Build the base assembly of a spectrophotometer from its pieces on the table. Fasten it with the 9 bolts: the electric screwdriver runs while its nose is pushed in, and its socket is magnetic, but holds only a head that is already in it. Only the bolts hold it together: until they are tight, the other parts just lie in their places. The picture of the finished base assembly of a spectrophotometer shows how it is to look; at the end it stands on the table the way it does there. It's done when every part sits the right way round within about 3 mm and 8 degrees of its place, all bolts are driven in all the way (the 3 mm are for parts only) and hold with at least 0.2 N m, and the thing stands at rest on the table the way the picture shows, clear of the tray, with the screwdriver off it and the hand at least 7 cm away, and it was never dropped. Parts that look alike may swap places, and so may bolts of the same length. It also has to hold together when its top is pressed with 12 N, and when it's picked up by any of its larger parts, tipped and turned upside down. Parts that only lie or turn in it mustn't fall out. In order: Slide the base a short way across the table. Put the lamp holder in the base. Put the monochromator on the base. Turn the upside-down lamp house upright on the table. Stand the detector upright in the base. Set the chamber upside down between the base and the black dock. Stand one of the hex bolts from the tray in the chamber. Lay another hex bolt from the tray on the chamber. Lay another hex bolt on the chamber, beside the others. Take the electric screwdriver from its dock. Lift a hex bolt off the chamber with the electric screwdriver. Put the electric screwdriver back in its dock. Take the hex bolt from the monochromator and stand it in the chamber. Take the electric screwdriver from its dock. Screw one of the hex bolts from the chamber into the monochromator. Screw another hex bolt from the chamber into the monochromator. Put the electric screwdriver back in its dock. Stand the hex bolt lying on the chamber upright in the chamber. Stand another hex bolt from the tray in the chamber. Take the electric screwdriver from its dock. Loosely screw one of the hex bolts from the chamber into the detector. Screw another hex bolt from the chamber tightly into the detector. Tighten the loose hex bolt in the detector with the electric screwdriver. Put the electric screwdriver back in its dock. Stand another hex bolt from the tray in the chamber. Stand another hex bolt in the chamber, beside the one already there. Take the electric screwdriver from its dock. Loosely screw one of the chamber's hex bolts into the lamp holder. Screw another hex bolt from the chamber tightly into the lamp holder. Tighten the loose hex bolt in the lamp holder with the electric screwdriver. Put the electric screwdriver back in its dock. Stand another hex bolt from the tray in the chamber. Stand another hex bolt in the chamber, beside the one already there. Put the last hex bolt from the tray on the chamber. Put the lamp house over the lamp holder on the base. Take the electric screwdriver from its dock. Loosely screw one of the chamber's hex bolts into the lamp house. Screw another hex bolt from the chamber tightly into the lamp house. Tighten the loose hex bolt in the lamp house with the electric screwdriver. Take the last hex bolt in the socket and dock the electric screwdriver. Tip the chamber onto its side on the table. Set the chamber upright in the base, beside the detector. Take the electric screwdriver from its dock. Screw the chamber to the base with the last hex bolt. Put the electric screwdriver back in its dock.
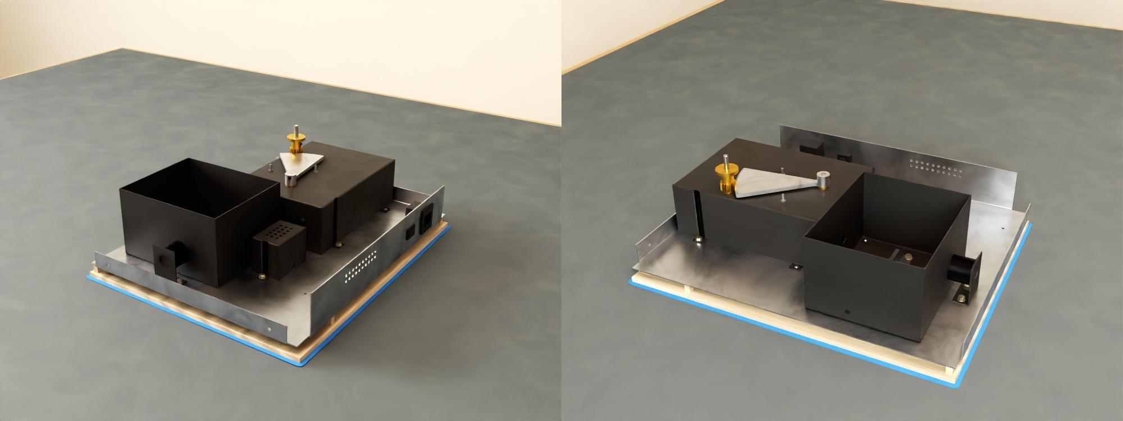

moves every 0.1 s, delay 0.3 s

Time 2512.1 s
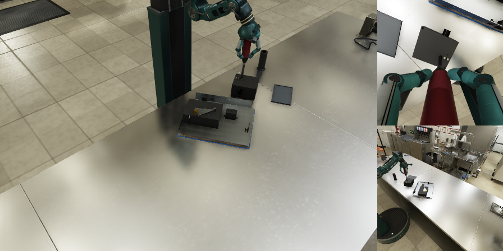C544 R567681558499600500410499543028t500477652i520511652m481511652e513651612

Ri471479479m530479477
Ri471479479m530479477
Ri471479479m530479477
Ri471479479m530479477
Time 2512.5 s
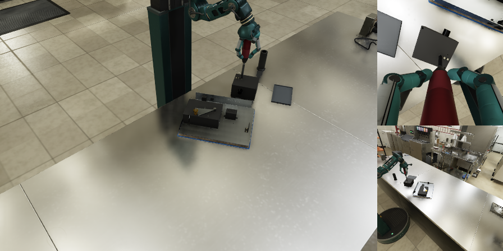C544 R567682558499600500410499543028t500477652i520511652m481511652e513651612

Ri471479479m530479477
Ri471479479m530479477
Ri471479479m530479477
R500501500i471479479m530479477
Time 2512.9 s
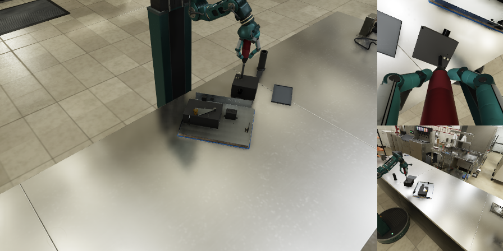C544 R567682558499600500410499543028t500477652i520511652m481511652e513651612

R501501499i471479479m530479477
R502501499i471479479m530479477
R504501499i471479479m530479477
R505501499i471479479m530479477
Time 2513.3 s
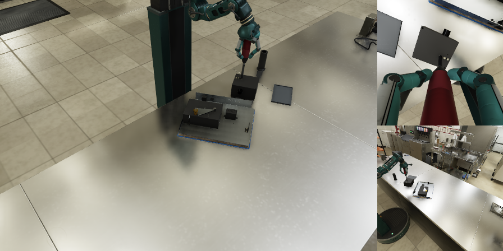C544 R567682558499600500410499543028t500477652i520511652m481511652e513651612

R503501499i471479479m530479477
R502500499500500499500i471479479m530479477
Ri471479479m530479477
Ri471479479m530479477
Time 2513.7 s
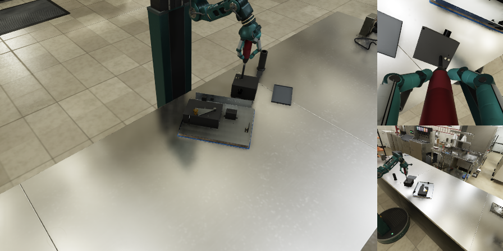C544 R568682557499600500410499543028t500477651i520511652m481511652e514651611

Ri471479479m530479477
Ri471479479m530479477
Ri471479479m530479477
Ri471479479m530479477
Ri471479479m530479477
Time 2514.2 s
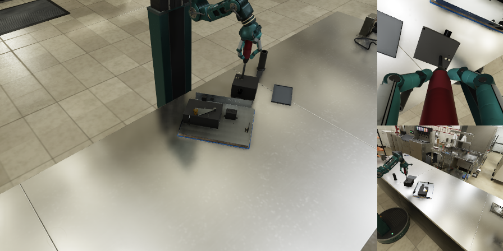C544 R568682557499600500410499543028t500477651i520511652m481511652e514651611

R500501500i471479479m530479477
Ri471479479m530479477
Ri471479479m530479477
Ri471479479m530479477
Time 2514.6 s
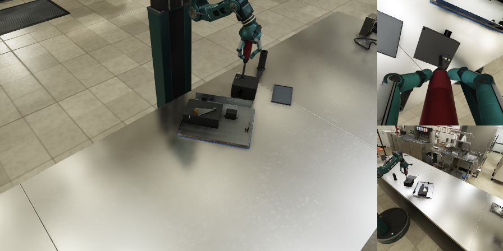C544 R568682557499600500410499543028t500477651i520511652m481511652e514651611

Ri471479479m530479477
Ri471479479m530479477
Ri471479479m530479477
Ri471479479m530479477
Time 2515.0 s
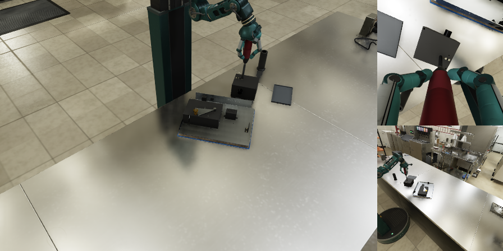C544 R568682557499600500410499543028t500477651i520511652m481511652e514651611

Ri471479479m530479477
Ri471479479m530479477
Ri471479479m530479477
Ri471479479m530479477
R501503500i471479479m530479477
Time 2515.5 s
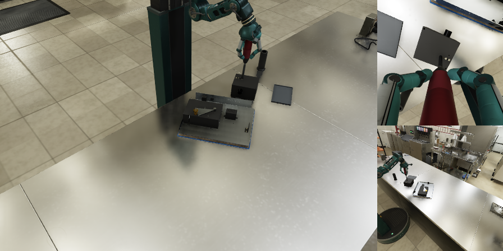C544 R568682557499600500410499543028t500477651i520511652m481511652e514651611

R501505500i471479480m530479478
Ri471479480m530479478
Ri471479480m530479478
Ri471479479m530479477
Ri471479479m530479477
Ri471479480m530479478
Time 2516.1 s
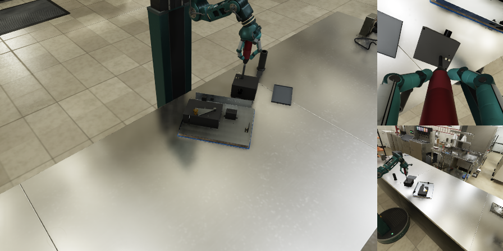C544 R568683557499600500410499543028t500477651i520511652m481511652e514651611

Ri471479480m529479478
Ri471479480m529479478
Ri471479480m530479478
R499501500i471479480m530479478
R497500501t500526486i471479480m529479478
R496499501i472479480m529479478
R496498501i472479480m529479478
R498496500i472479479m529479477
R500492500i472479479m529479477
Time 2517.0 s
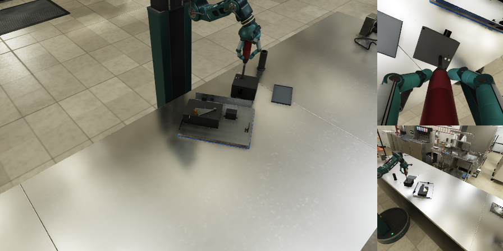C544 R567682557499600500410499543028t500477652i520511652m481511652e513651612

R502489499i472479479m529479477
R503488499i472479480m529479478
R508487498i472479480m529479478
R512486496i472479480m529479478
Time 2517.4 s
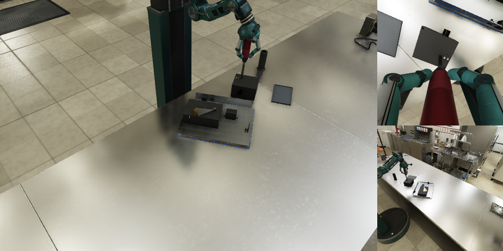C544 R567680557499600500410499543028t500477652i520511652m481511652e514651611

R510490497i472479479m529479477
Ri472479479m529479477
Ri472479480m529479478
R499499500i472479480m529479478
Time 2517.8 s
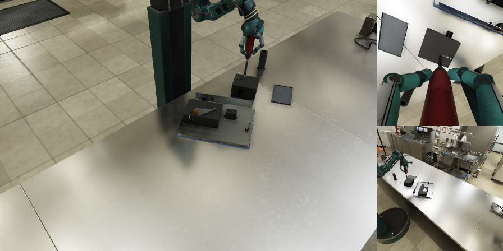C544 R571675556499600500410499543028t500477652i520511652m481511652e518650607

Ri472479480m529479478
Ri472479479m529479477
Ri472479479m529478477
Ri472479480m529478478
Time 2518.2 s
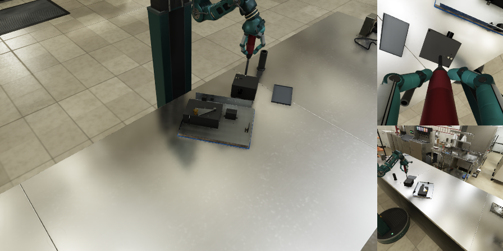C544 R571675556499600500410499543028t500477652i520511652m481511652e518650607

Ri472479480m529478478
Ri472479480m529478478
Ri472479479m529478477
Ri472479479m529478477
Ri472479480m529478478
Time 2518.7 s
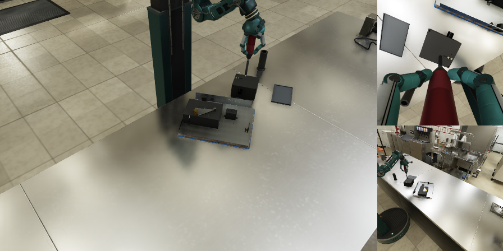C544 R571675556499600500410499543028t500477652i520511652m481511652e518650607

Ri472479480m529478478
Ri472479480m529478478
Ri472479480m529478478
Ri472479480m529478478
Ri472479480m529478478
Ri472479480m529478478
Ri472479480m529478478
Ri472479480m529478478
Ri472479480m529478478
Ri472479480m529478478
Ri472479480m529478478
Ri472479480m529478478
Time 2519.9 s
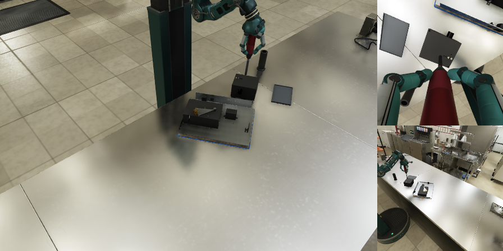C544 R571675556499600500410499543028t500477652i520511652m481511652e518650607

Ri472479480m529478478
Ri472479480m529478478
Ri472479480m529478478
Ri472479480m529478478
Ri472479480m529478478
Ri472479480m529478478
Ri472479480m529478478
Rt500526485i472479480m529478478
Ri472479480m529478478
Ri472479480m529478478
Ri472479480m529478478
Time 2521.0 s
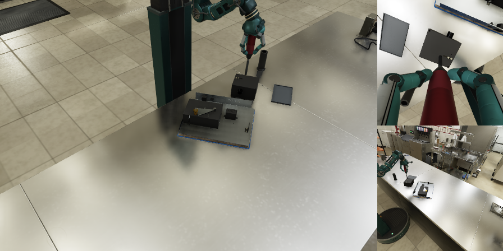C544 R571675556499600500410499543028t500477651i520511652m481511652e518650607

Ri472479480m529478478
Ri472479480m529478478
Ri472479480m529478478
Ri472479480m529478478
Ri472479480m529478478
Ri472479480m529478478
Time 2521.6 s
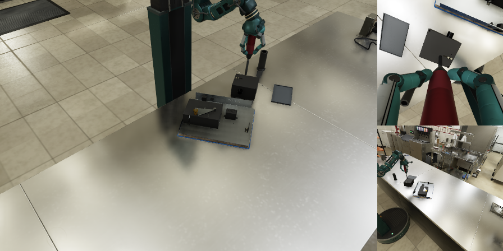C544 R571675556499600500410499543028t500477651i520511652m481511652e518650607

Ri472479480m529478478
Ri472479480m529478478
Ri472479480m529478478
Ri472479480m529478478
Ri472479480m529478478
Ri472479480m529478478
Ri472479480m529478478
Ri472479480m529478478
Ri472479480m529478478
Ri472479480m529478478
Ri472479480m529478478
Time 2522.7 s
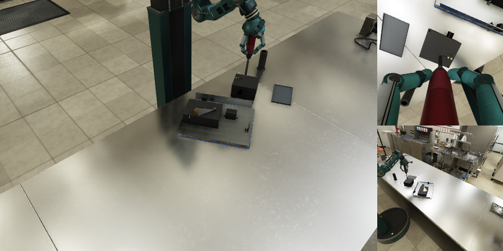C544 R571675556499600500410499543028t500477651i520511652m481511652e518650607

Ri472479480m529478478
Ri472479480m529478478
Ri472479480m529478478
Ri472479480m529478478
Ri472479480m529478478
Ri472479480m529478478
Ri472479480m529478478
Ri472479480m529478478
Rt500527485i472479480m529478478
